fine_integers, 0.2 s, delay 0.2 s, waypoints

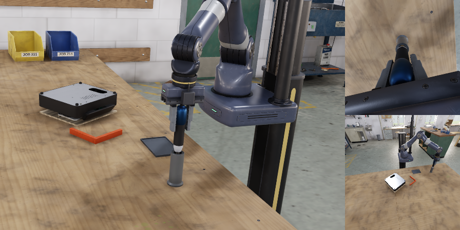R 461 418 180, 0 1 -100, -100 1 0, 35. Base. Camera 997 1579 664, -38 -86 -33, -92 38 8
46094,41814,17999,-22040,22315,58,3457,0,0,0

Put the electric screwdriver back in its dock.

46046,41777,16818,-21840,22434,100,0,0,-7,1
